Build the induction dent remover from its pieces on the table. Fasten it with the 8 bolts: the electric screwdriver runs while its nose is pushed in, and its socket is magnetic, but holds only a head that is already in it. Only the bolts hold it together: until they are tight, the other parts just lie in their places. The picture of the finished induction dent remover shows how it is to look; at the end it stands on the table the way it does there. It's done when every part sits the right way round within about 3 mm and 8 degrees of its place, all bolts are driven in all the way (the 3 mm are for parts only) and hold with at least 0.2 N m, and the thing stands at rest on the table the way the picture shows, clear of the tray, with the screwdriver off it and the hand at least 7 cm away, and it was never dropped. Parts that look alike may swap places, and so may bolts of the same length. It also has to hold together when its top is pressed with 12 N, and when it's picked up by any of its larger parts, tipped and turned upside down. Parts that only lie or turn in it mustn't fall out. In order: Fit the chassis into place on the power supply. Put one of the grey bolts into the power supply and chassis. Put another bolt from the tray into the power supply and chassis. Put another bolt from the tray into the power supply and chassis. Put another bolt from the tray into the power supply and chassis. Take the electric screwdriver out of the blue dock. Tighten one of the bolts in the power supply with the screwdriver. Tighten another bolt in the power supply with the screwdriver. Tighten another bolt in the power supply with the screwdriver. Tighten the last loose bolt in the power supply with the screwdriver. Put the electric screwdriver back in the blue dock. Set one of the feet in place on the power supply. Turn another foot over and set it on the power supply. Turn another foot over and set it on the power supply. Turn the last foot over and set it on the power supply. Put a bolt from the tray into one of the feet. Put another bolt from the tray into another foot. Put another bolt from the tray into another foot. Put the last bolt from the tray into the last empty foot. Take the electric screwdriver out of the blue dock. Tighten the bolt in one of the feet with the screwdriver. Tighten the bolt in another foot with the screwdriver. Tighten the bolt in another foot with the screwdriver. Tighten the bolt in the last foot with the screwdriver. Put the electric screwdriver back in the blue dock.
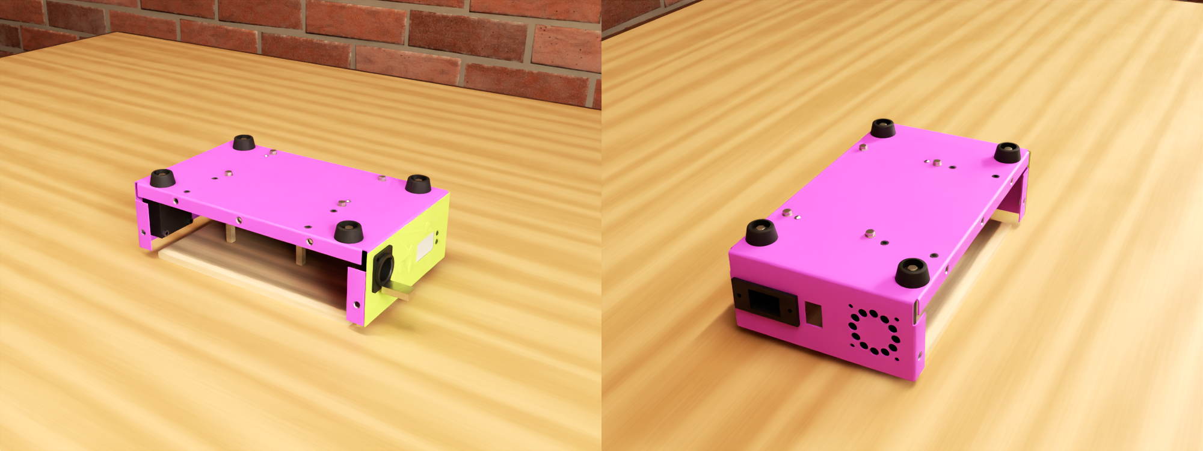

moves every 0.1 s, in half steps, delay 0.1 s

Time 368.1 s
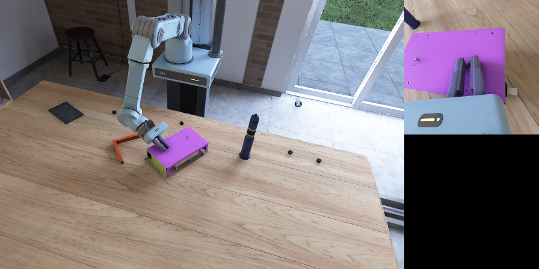C543 R477689424576538447443500418011e456599489

R499484499
R500482500
hold
hold
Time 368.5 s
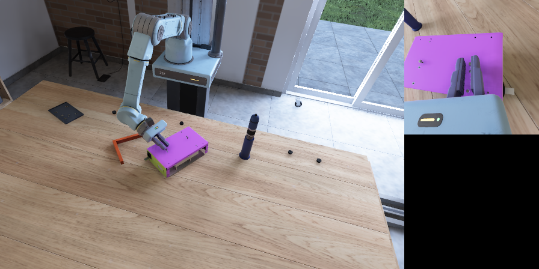C543 R477686424576538447443500418011e456597489

hold
hold
hold
hold
